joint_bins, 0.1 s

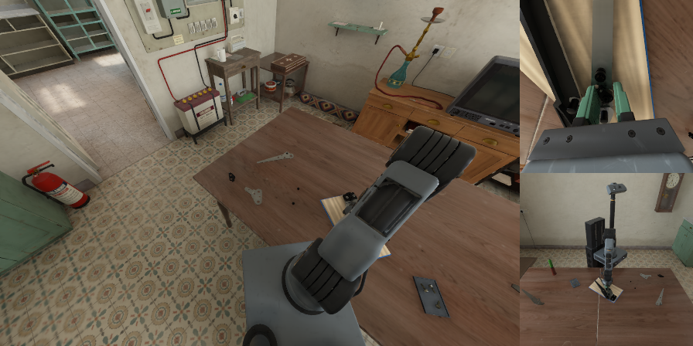R joints 54 41 123 -2 16 -45, 268 -290 32, -2 0 -100, 10 100 0, 25. Torso joints 518. Base. Camera 15 156 779, 61 -8 -78, -13 -99 0

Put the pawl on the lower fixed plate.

128 123 130 128 131 128 68 128 128 128 128
